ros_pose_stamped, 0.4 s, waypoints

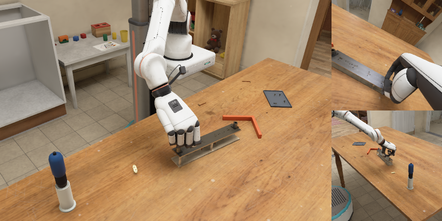R 586 -489 69, 2 14 -99, 99 -17 0, 0, tips 24 57 154, 26 76 156, 9 62 96, -14 58 85, -30 57 77. Base. Camera 1100 -1087 717, -60 58 -55, 69 72 1
pose: {position: {x: 0.5859, y: -0.4885, z: 0.0686}, orientation: {x: -0.762, y: -0.643, z: -0.056, w: 0.047}}
gripper: {position: 0.0000}
thumb: {thumb_x: 0.0242, thumb_y: 0.0569, thumb_z: 0.1542}
index: {index_x: 0.0263, index_y: 0.0765, index_z: 0.1564}
middle: {middle_x: 0.0092, middle_y: 0.0623, middle_z: 0.0961}
ring: {ring_x: -0.0141, ring_y: 0.0585, ring_z: 0.0852}
little: {little_x: -0.0304, little_y: 0.0572, little_z: 0.0773}
base: {forward: 0.0000, left: 0.0000, turn_left: 0.000}

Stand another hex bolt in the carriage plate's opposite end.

pose: {position: {x: 0.5863, y: -0.4809, z: 0.0568}, orientation: {x: -0.765, y: -0.640, z: -0.051, w: 0.047}}
thumb: {thumb_x: 0.0244, thumb_y: 0.0598, thumb_z: 0.1524}
index: {index_x: 0.0265, index_y: 0.0753, index_z: 0.1555}
middle: {middle_x: 0.0092, middle_y: 0.0633, middle_z: 0.0931}
ring: {ring_x: -0.0142, ring_y: 0.0593, ring_z: 0.0829}
little: {little_x: -0.0304, little_y: 0.0582, little_z: 0.0753}
